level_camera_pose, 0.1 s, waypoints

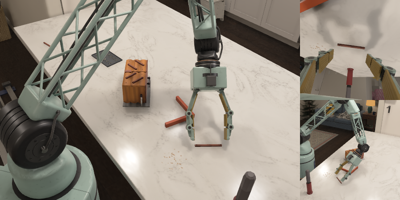R 212 770 708, 1 71 -70, 100 0 1, 111. Base. Camera 822, 0 65 76, 100 0 0
R553692427501571430600500501111 B500500500

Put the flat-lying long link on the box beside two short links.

R553690426500592461600500501110
